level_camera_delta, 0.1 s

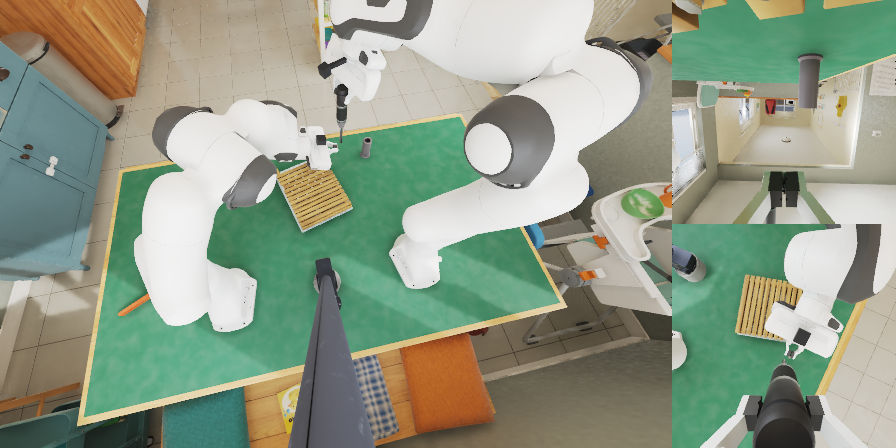R 18 496 619, -32 92 -24, -60 0 80, 36. L -6 745 626, 96 22 19, -20 3 98, 3. Camera 887, 0 93 36, 100 0 0

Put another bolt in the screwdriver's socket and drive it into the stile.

R502508513500500500464 L513500504504499497503
